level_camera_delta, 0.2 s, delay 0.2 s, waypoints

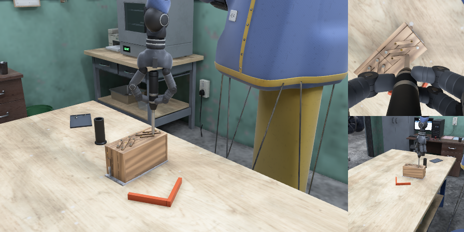R -67 359 1037, -5 100 -6, 100 6 5, 16, tips 0 -24 159, 15 16 158, -15 13 159. Base. Camera 593, 0 37 93, 100 0 0

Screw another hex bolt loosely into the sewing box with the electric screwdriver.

R500504500500500499485t500512495i500489494m500490495 B500500500
